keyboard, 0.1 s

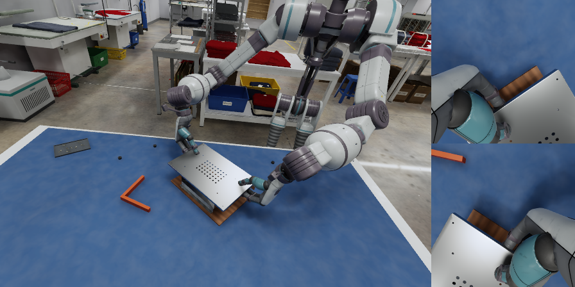R -34 583 706, 63 44 -64, -35 90 27, 1, tips 22 49 153, 30 75 154, 6 66 153. L 160 584 531, -67 43 61, -28 -90 34, 1, tips 21 -49 152, 29 -74 154, 6 -66 154. Base. Camera 1461, 6 60 80, 100 -10 0

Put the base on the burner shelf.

R> f5 w1 k1 x1 L> f5 k1 x1
